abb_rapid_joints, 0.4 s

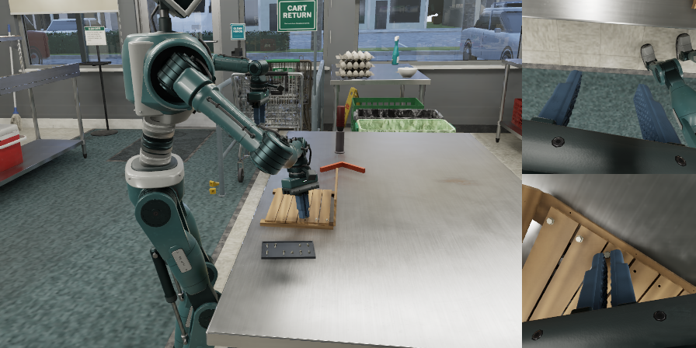R joints 47 34 -81 98 44 -88 133, 402 -166 39, 8 -18 -98, -92 -39 0, 6. L joints 72 76 -80 119 83 -86 13, 373 336 230, 0 0 -100, -50 -86 1, 56. Torso joints 474. Base. Camera -9 -1483 631, 19 93 -32, 98 -21 -2
T_ROB_R: MoveAbsJ [47.0,34.0,-81.1,98.5,44.1,-87.8,133.1], vmax, fine, tool0;
T_ROB_R: g_MoveTo 6.0;
T_ROB_L: MoveAbsJ [72.3,75.9,-80.1,118.7,83.0,-85.6,12.7], vmax, fine, tool0;
T_ROB_L: g_MoveTo 56.1;
Set_torso [473.7];
Set_base [0.0,0.0,0.0];

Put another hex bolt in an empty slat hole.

T_ROB_R: MoveAbsJ [48.1,30.9,-84.8,97.8,39.4,-92.2,137.2], vmax, fine, tool0;
T_ROB_R: g_MoveTo 0.0;
T_ROB_L: MoveAbsJ [72.3,75.9,-80.1,118.7,82.9,-85.6,12.7], vmax, fine, tool0;
Set_base [0.0,0.1,0.0];
